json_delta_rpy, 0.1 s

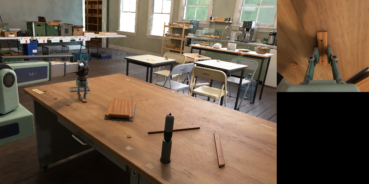R 671 383 19, 1 0 -100, 96 -27 1, 24. Base. Camera -144 -962 578, 68 67 -31, 71 -70 6

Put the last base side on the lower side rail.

{"arm": {"position": {"x": 0.4, "y": -0.6, "z": 3.0}, "grip": 0.00}}
